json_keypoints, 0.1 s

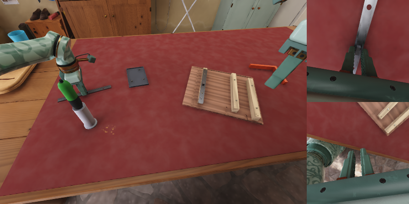R 400 -299 1017, 0 0 -100, 49 -87 0, 13. L 677 245 778, 0 0 -100, -97 -26 0, 15. Base. Head -8 50. Camera 219 -10 1203, 64 -9 -77, -13 -99 0
{"right": {"points": [400.2, -299.1, 1136.7, 392.2, -284.7, 1016.7, 408.5, -313.4, 1016.7]}, "left": {"points": [677.5, 245.1, 897.9, 660.2, 240.3, 778.0, 693.9, 249.5, 777.8]}, "base": [0.0, 0.0, 0.000], "head": [-0.133, 0.874]}

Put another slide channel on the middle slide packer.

{"right": {"points": [400.5, -299.1, 1136.5, 392.5, -284.8, 1016.5, 408.7, -313.5, 1016.5]}, "left": {"points": [677.7, 245.2, 896.5, 660.4, 240.3, 776.5, 694.2, 249.5, 776.4]}, "base": [-0.1, 0.0, 0.000], "head": [-0.131, 0.874]}
